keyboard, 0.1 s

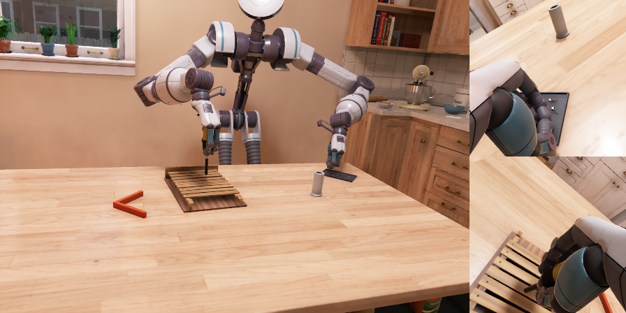R -72 366 1304, -7 99 9, 37 11 -92, 21, tips 22 38 153, 34 78 154, 9 81 154. L 488 522 1655, -17 98 -6, -3 5 100, 0, tips 24 -49 133, 28 -65 135, 9 -56 79. Base. Camera 539, 2 29 96, 100 -8 0

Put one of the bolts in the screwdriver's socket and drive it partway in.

R> x15
